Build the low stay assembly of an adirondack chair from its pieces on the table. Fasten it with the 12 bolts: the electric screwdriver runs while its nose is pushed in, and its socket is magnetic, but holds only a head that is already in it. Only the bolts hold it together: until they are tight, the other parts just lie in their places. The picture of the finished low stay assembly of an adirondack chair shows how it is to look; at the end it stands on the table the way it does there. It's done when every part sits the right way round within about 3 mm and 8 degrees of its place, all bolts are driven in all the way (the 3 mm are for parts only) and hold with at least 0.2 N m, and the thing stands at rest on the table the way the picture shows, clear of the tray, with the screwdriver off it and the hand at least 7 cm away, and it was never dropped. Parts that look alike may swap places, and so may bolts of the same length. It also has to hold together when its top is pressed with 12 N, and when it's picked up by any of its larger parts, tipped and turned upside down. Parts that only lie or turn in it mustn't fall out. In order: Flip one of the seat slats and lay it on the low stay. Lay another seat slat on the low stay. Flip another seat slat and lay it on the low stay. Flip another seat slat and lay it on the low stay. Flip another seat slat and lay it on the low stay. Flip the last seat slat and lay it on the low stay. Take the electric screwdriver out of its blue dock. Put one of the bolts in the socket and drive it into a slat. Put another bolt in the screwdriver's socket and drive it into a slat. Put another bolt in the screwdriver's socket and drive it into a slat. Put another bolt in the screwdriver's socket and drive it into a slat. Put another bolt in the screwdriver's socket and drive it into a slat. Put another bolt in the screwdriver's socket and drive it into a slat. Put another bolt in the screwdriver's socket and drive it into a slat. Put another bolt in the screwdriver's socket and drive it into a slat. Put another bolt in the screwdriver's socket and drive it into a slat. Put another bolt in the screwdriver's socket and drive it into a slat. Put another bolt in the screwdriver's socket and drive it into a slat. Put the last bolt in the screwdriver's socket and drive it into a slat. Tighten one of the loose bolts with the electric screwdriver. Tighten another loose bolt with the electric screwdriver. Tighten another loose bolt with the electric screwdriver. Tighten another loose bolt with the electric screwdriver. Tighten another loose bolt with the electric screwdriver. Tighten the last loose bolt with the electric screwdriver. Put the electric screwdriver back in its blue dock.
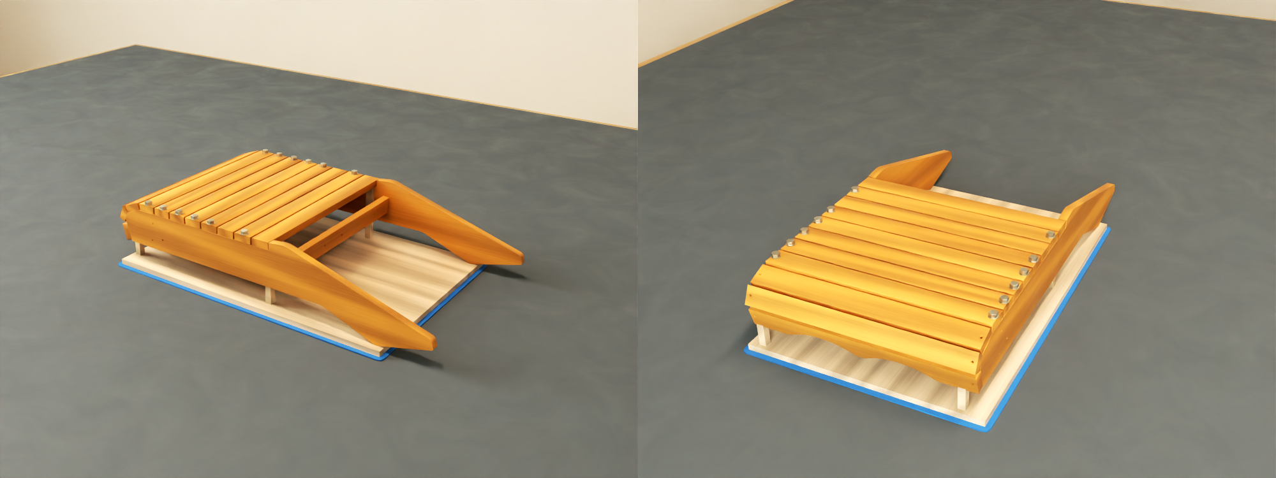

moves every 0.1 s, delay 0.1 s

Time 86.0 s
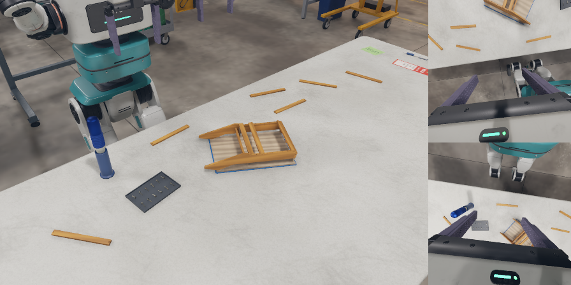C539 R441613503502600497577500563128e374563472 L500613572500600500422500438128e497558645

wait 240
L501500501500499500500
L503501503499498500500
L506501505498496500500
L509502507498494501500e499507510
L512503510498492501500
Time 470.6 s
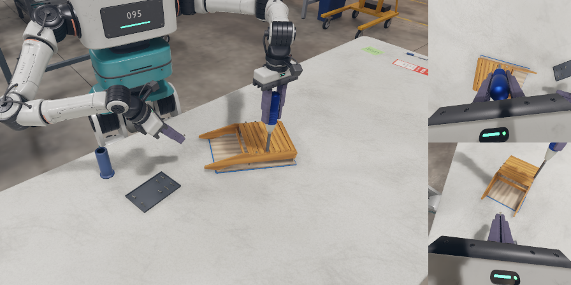C539 R473674466552579532552500415002e361633447 L543655467501600498415500447037e543593542

L500504501
hold
hold
L501504500
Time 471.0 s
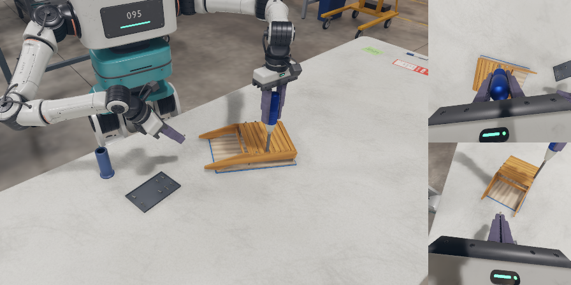C539 R473674466552579532552500415002e361633447 L543655467501600498415500447037e543593542

L501505500
hold
hold
hold
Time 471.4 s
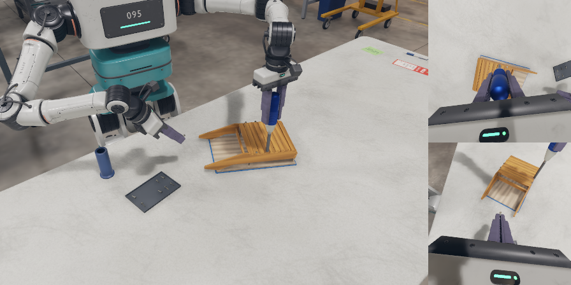C539 R473674466552579532552500415002e361633447 L543655467501600498415500447037e543593542

L501505500
hold
L500505500
hold
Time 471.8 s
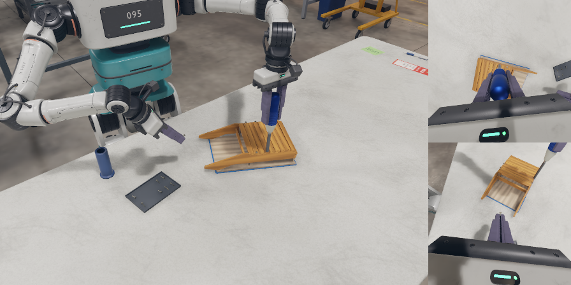C539 R473674466552579532552500415002e361633447 L543655467501600498415500447037e543593542

hold
hold
hold
hold
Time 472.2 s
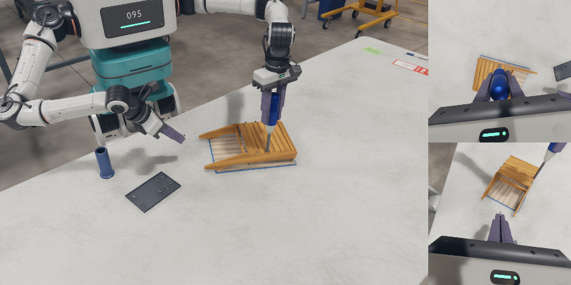C539 R473674466552579532552500415002e361633447 L543656467501600498415500447037e543593542

hold
hold
L500503500500500500500
L500500500500498500500
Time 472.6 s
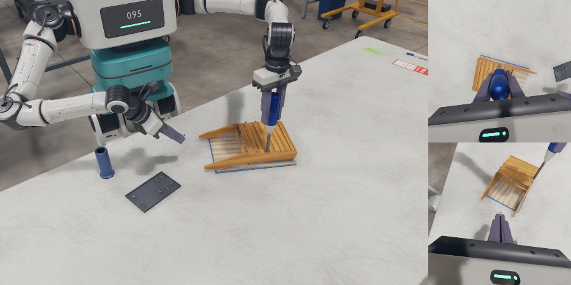C539 R473674466552579532552500415002e361633447 L543656467501600498415500447037e543593542

L500498500500497500500
L500499500500496500500
L500498499500496500500
L500497499
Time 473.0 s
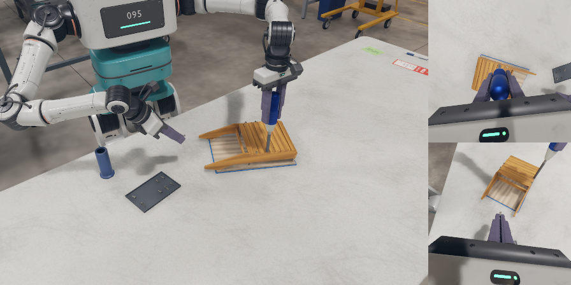C539 R473675466552579532552500415002e361633447 L543655467501600499418500442037e543593542

L500495500
L501492500
L501491501
hold
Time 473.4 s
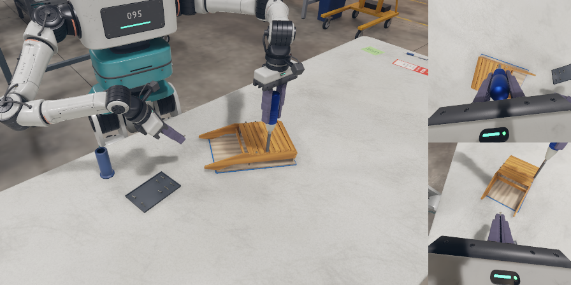C539 R473674466552579532552500415002e361633446 L544653467501600498419500442037e543592542

L500498500
hold
hold
hold
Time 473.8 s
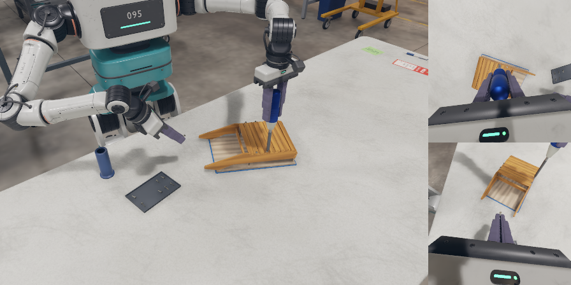C539 R473675466552579532552500415002e361633446 L544653467501600499419500442037e543592542

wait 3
L499498501
L494491502499501502500
L487484504497503505500
L471485508493508510500
L457490512490512515500
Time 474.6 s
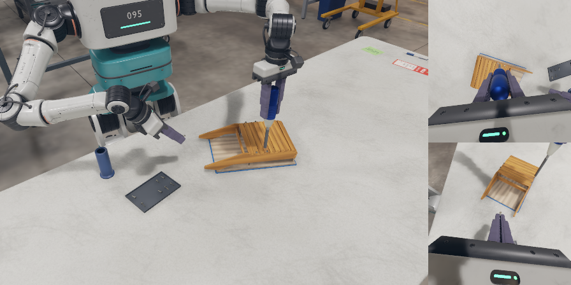C539 R473675465552579532552500415002e361633447 L539649468496600495417494445037e545591547

L450494514487514517500
L448494513486514518500e511513534
L447493513486513517500
L448492513485513516500
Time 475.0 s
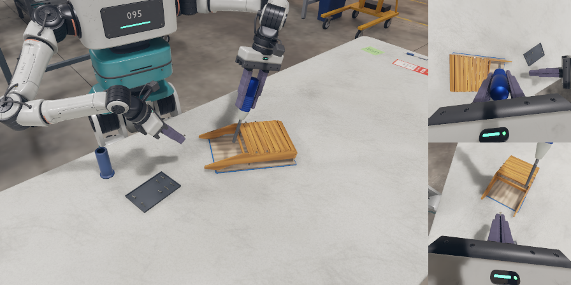C539 R473674466552579532552500415002e361633447 L517646473469593479413464467037e550597561

L456494511486511514500
L465496509488509512500
L474497506491506508500
L483497503494504505500
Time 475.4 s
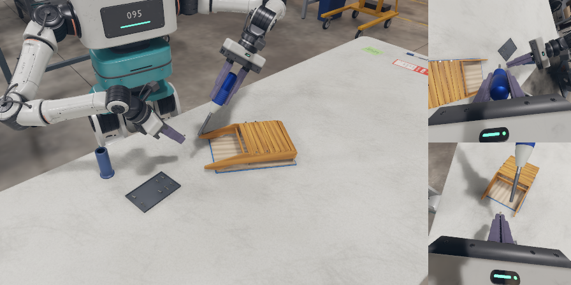C539 R473675466552579532552500415002e361633447 L499645477449580468418443489037e551603571

L491498501497502503500
L497499501
hold
hold
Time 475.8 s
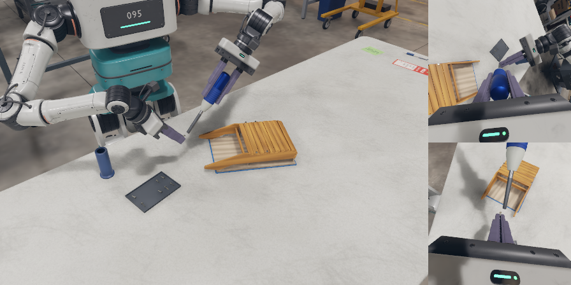C539 R473675466552579532552500415002e361633447 L495644477446577466420440493037e551604572

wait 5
L500500500
L497502502
L495505503
L495505503
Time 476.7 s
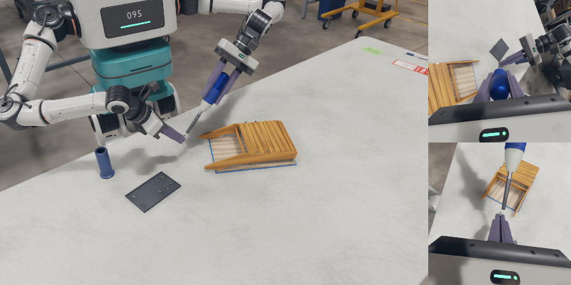C539 R473675466552579532552500415002e361633447 L494645478446577466420440493037e551604572

R500499500 L497504502
L498504500
L498503500
L498502500
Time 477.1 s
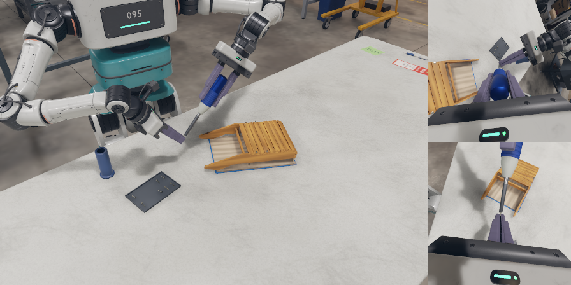C539 R473675465552580531552500415002e361633446 L493647478446577466420440493037e551605573

L498501501
hold
L499501500
L500500499
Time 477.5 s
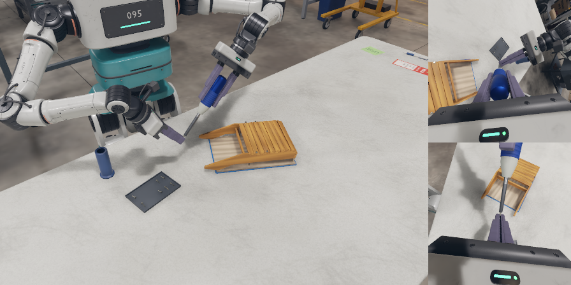C539 R473675465551580531552500415002e361633446 L493648478446577465420440493037e551605573

L499500498
L498499498
L497499499
L497499501
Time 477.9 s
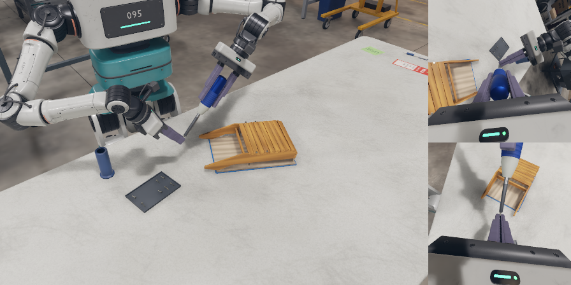C539 R473675465551580531552500415002e361633446 L493647478446577466420441493037e551605572

L497500502500499501500
L499501501504495503500
L499502501509488506500
L499502500515479509500e501495500
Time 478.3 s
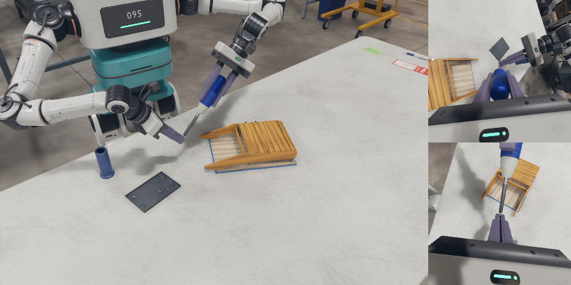C539 R473675465551580531552500415002e361633446 L492647478446577465422439486037e551605572

L499501500521472512500
L499500500524467514500
L498500500525465515500
L498501500525465515500
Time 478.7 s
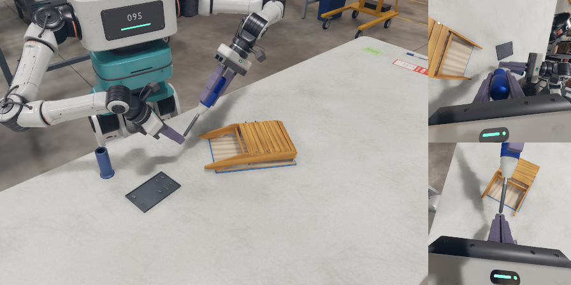C539 R473675465551580531552500415002e362634446 L492648479447577466452439438037e551603572

L498501499525466514500
L499501499524468513500e500492497
L499501500519474511500
L500501501510486506500
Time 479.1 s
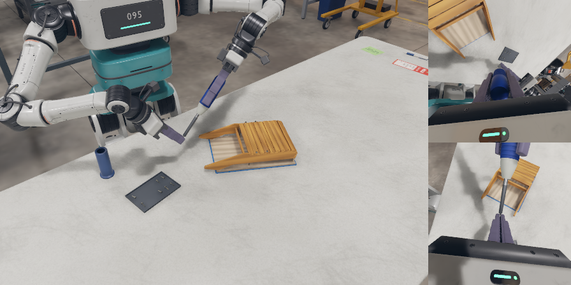C539 R473674465551580531552500415002e362633446 L491647479447578467502462407037e551601572

hold
hold
hold
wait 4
R500499501500500499521
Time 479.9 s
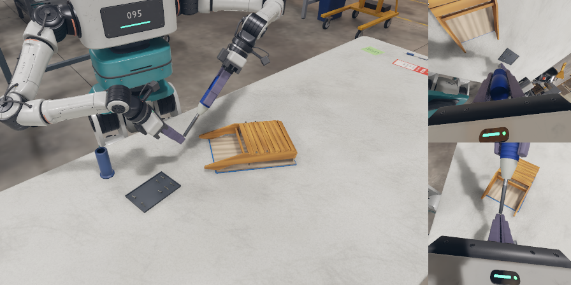C539 R473675465551580531552500415001e362633446 L491648479447578467510467406037e551600572

L500499501
hold
hold
R499502499
